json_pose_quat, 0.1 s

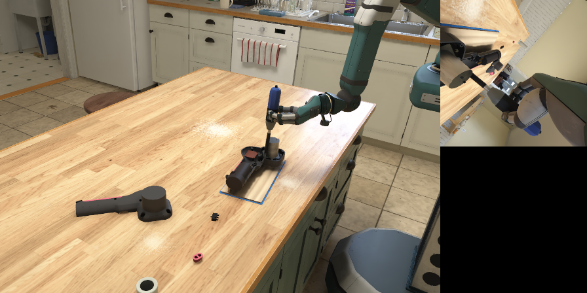R 489 415 200, 98 17 -8, -18 98 -6, 26, tips 16 26 124, 23 67 126, 7 67 125. Base. Camera 85 1429 653, 44 -76 -47, -85 -52 4
{"arm": {"position": [0.489, 0.415, 0.200], "rotation": [0.675, -0.086, 0.731, 0.040], "gripper": 0.026, "thumb": [0.016, 0.026, 0.124], "index": [0.023, 0.067, 0.126], "middle": [0.007, 0.067, 0.125]}, "base": [0.000, 0.000, 0.000]}

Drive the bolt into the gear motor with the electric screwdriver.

{"arm": {"position": [0.489, 0.414, 0.197], "rotation": [0.674, -0.088, 0.732, 0.038], "gripper": 0.011, "thumb": [0.014, 0.055, 0.113], "index": [0.021, 0.048, 0.119], "middle": [0.006, 0.055, 0.121]}, "base": [0.000, 0.000, -0.001]}
